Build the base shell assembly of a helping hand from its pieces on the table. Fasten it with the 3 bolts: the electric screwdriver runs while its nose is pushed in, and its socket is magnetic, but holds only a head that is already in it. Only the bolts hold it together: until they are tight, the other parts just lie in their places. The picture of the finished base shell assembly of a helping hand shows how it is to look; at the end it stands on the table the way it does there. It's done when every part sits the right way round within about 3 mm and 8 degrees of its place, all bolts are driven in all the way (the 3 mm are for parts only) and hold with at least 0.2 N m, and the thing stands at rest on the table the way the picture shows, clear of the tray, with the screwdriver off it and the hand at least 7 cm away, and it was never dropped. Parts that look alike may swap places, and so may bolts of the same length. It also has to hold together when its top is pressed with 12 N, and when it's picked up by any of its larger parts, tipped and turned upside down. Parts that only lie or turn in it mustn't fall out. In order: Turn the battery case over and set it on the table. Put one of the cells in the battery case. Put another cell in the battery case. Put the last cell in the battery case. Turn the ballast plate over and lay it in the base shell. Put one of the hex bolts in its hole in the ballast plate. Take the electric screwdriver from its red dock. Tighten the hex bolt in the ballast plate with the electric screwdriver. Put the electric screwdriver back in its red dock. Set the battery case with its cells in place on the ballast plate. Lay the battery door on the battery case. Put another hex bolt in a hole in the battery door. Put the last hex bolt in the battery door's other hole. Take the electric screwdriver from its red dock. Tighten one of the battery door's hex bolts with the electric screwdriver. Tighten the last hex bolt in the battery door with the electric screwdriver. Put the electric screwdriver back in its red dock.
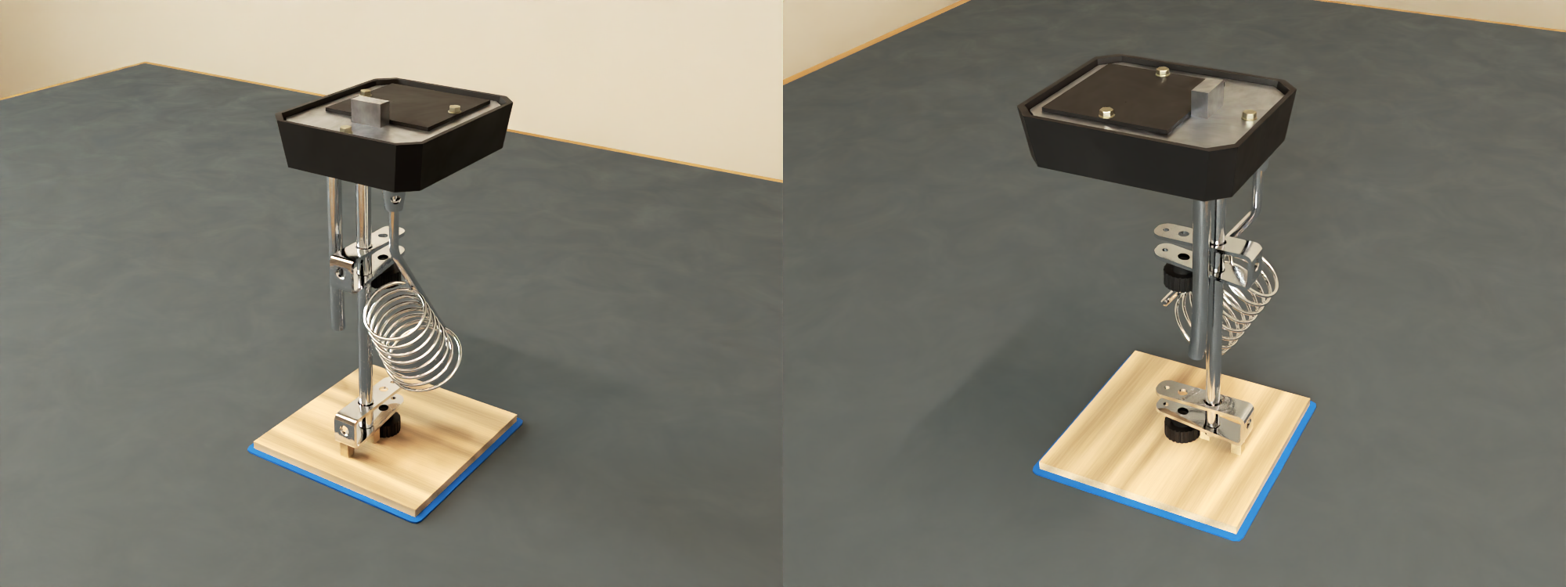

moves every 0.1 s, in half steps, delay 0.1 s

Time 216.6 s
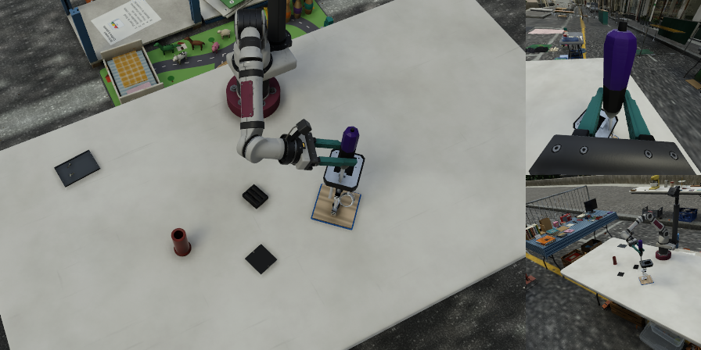C561 R551802431593535514515501401034

R500502500
hold
R502504501
R503504500
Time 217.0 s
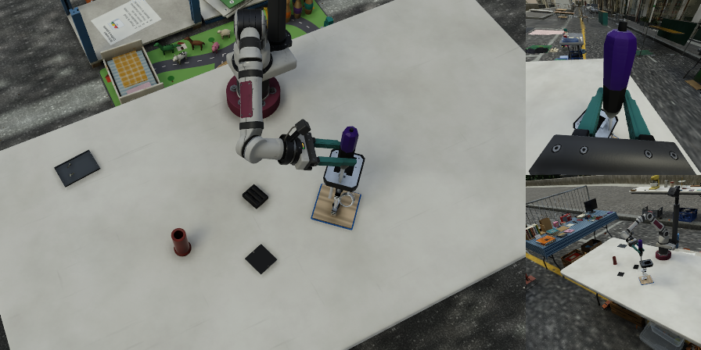C561 R550801431593534514515500401034

hold
hold
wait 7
R501500498
R501496498
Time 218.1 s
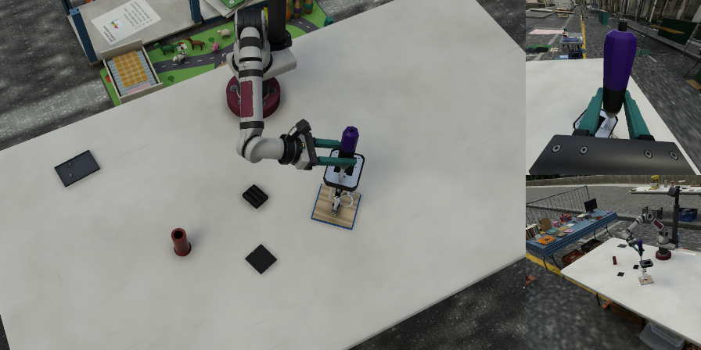C561 R550801431593535514515500401034

R501494498
R500492500
R500492500
R500488500
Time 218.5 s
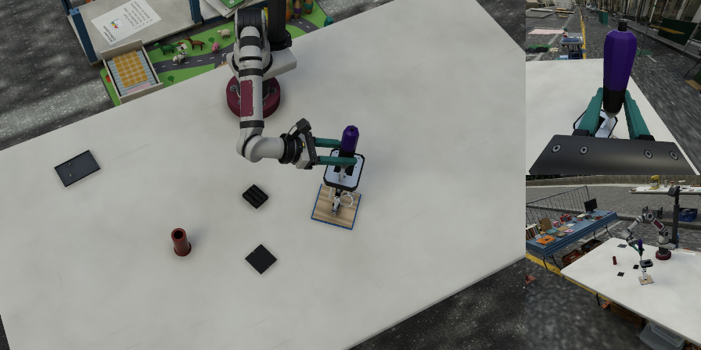C561 R550800431593534514515500401034

R504486501
R509484502
R513490503
R513496503
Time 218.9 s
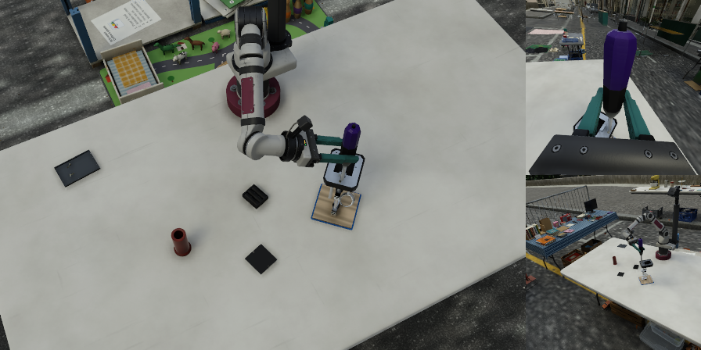C561 R551798431593534514515500401034

R509496502
R504496501
hold
hold
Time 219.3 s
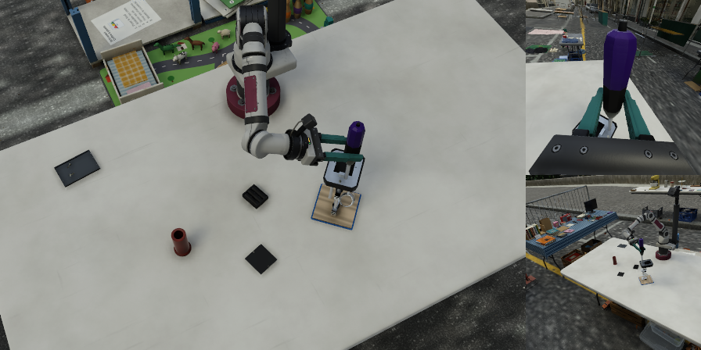C561 R554797431593534514515500401034

R500498500
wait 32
R496500502
R490502503500500497500
R484504501498500496500
R482506501496498495500
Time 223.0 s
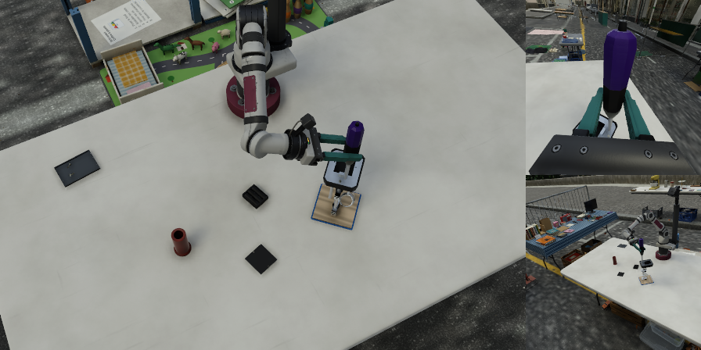C561 R553798432593534514515499401034

R483506502
R489504502500500497500
R494504501500500497500
R497504500498500499500
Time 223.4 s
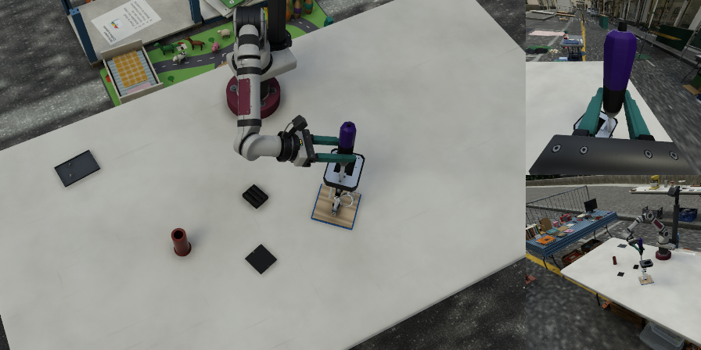C561 R549799432594531514515497401034

hold
hold
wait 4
R497500500
hold
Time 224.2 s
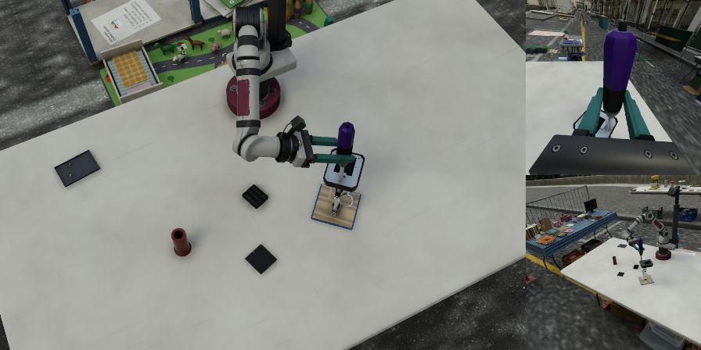C561 R549800432594531513515496401034

R499502502
hold
R500502500
hold
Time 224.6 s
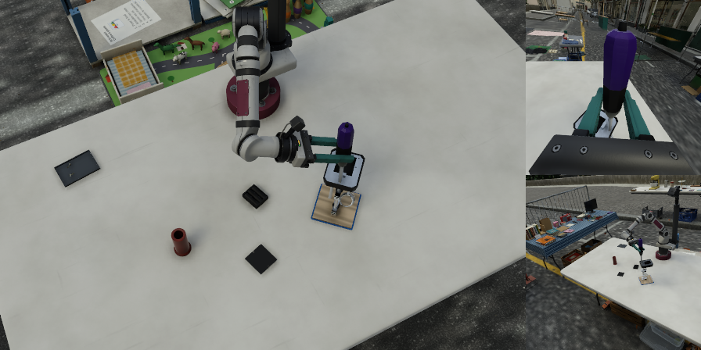C561 R549800432594531513515496401034

R500504500
hold
hold
hold
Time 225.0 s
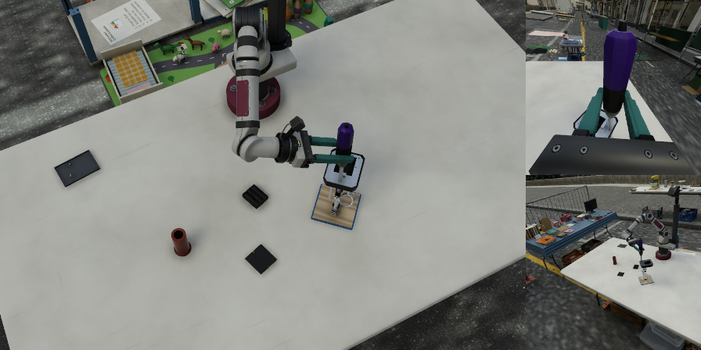C561 R549801432594531513515496401034

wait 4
R500504500
hold
hold
hold
R500504500
hold
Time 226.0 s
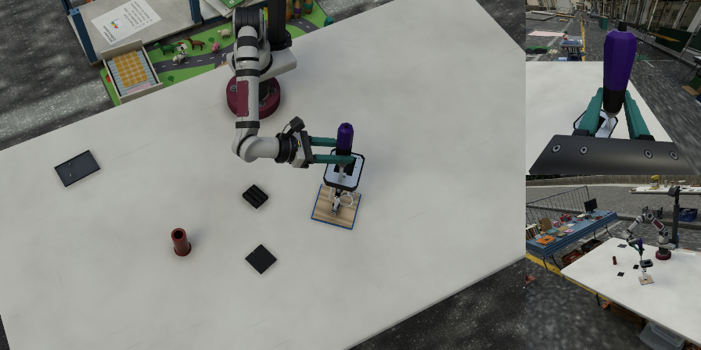C561 R549801432594530513515496401034

hold
R500504500
hold
R501506498
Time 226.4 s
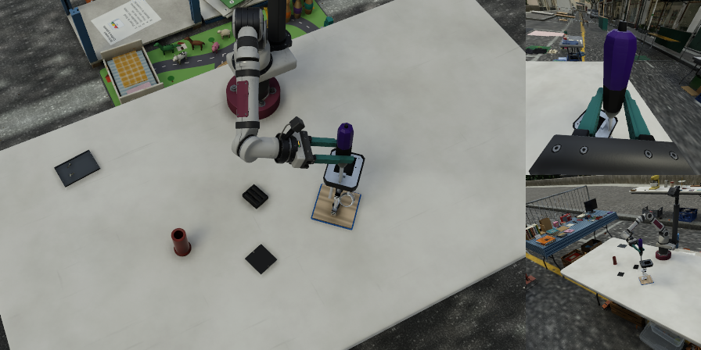C561 R549801432594530513515496401034

R503504500503500502500
R506504499
R504504498
R504504498503500502500
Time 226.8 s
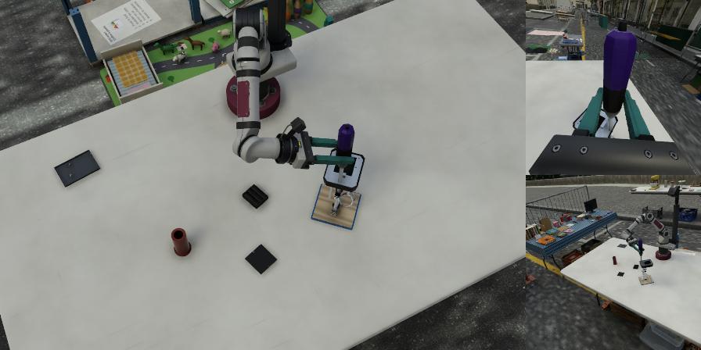C561 R549801432594532514515497401034

R503504500
R503506500503500502500
R504506498503500502500
R504504498503500502500
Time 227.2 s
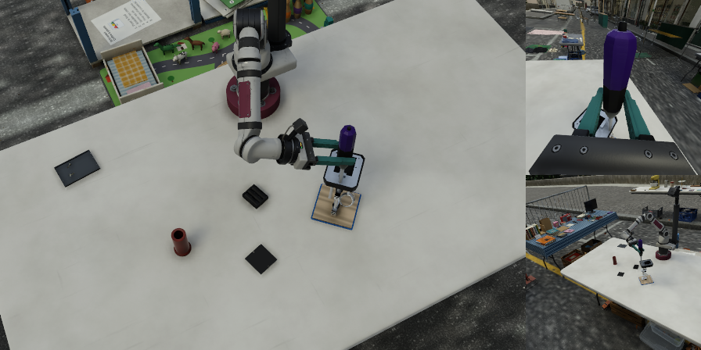C561 R550801431594533514515498401034

R503504500503500502500
R503504500
hold
R502504501
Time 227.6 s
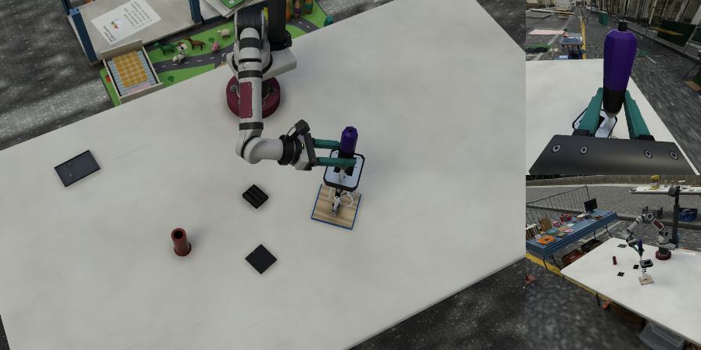C561 R550802431593534514515499401034

R502506501
R502504501
hold
hold
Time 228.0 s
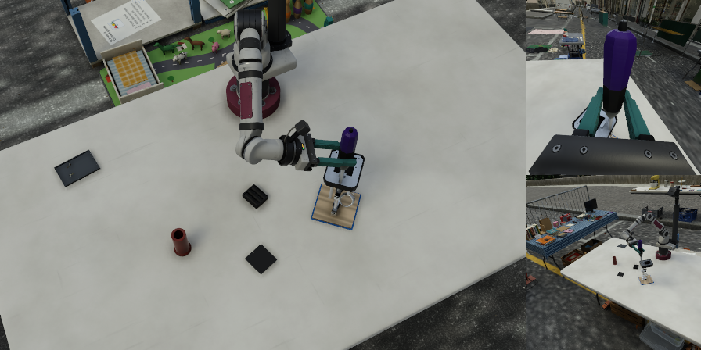C561 R550802431593534514515499401034

R502504501
hold
R500504503
hold
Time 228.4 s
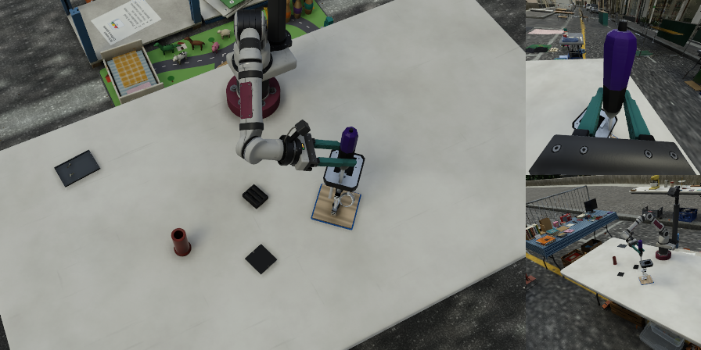C561 R550802431593534514515499401034

R502504501
hold
R504504501
R503504500
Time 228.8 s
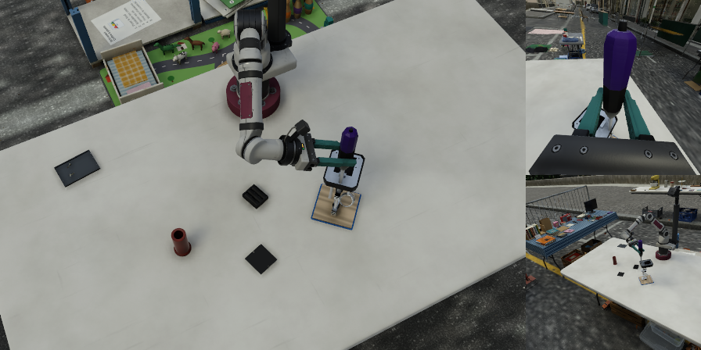C561 R550802431593534514515499401034

hold
R500504500
hold
R500504500
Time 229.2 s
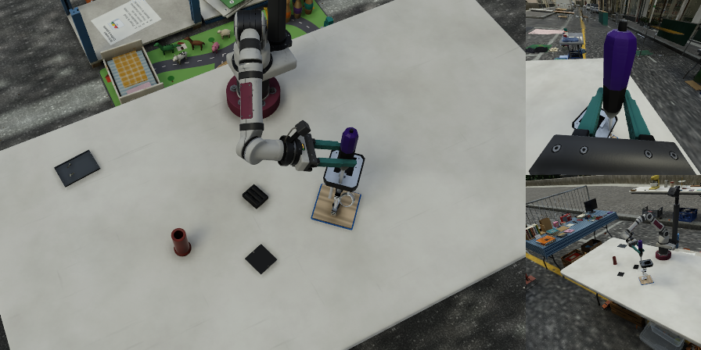C561 R550802431593534514515500401034

R499504502
hold
R500504503
R502504504
